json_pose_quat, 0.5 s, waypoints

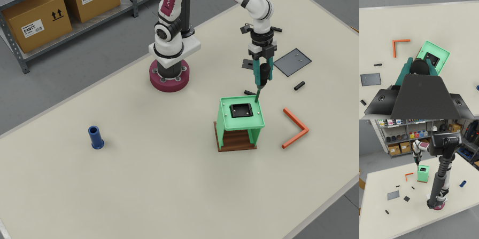R 405 89 1084, 35 -6 -94, -17 -98 0, 35. Camera 899 -643 2135, -43 33 -84, 61 79 0
{"arm": {"position": [0.405, 0.089, 1.084], "rotation": [0.016, 0.980, -0.085, 0.178], "gripper": 0.035}}

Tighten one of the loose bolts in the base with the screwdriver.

{"arm": {"position": [0.405, 0.089, 1.079], "rotation": [0.017, 0.980, -0.085, 0.178], "gripper": 0.000}}
